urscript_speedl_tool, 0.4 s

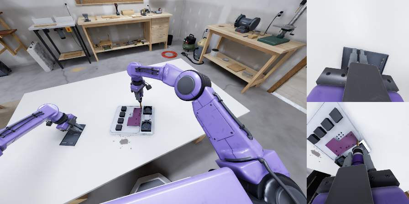R -95 510 493, 0 100 0, 45 0 89, 32. L -497 643 313, 28 96 -1, -4 0 -100, 9. Base. Camera 661, 0 75 66, 100 0 0

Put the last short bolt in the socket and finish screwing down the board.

speedl(in_tool([0.000, 0.000, 0.000, 0.00, 0.00, 0.00]), a=5) # right
rq_move(255) # right
speedl(in_tool([0.000, 0.002, 0.001, 0.00, 0.00, 0.00]), a=5) # left
rq_move(254) # left
set_base([0.000, 0.000, 0.000])
